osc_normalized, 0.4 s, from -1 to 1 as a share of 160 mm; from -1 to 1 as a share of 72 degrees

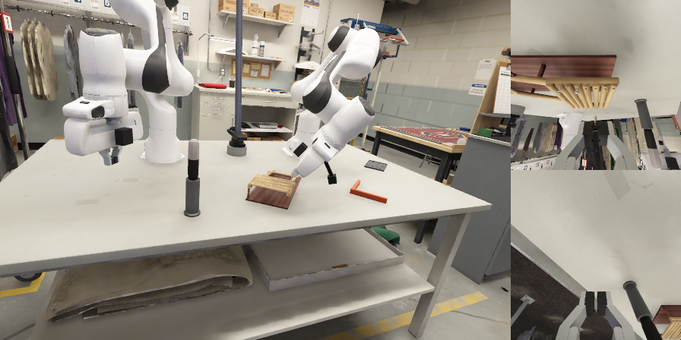R 577 -506 171, 0 1 -100, -80 60 1, 3. L 578 12 119, -36 -45 -81, 79 -62 0, 6. Camera 1292 -425 406, -87 36 -33, 35 93 10

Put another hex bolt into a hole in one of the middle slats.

[0.000, 0.000, 0.000, 0.000, 0.000, 0.000, 0.84, 0.006, 0.010, -0.149, 0.000, 0.000, 0.000, 0.87]
